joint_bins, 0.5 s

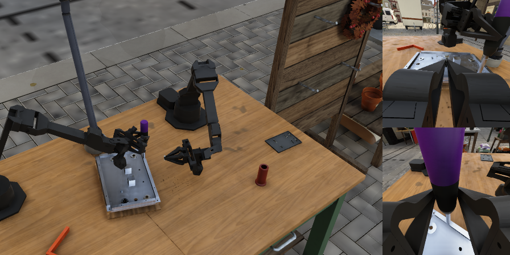R joints 61 23 94 89 39 73, 232 98 933, -21 91 -36, 97 23 1, 31. L joints 24 29 103 84 87 48, 359 119 898, -43 -90 -11, -90 43 0, 2. Camera 1455 -764 2194, -58 52 -63, 63 77 7

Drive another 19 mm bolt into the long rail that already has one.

128 128 128 128 128 128 81 128 128 128 128 128 128 0
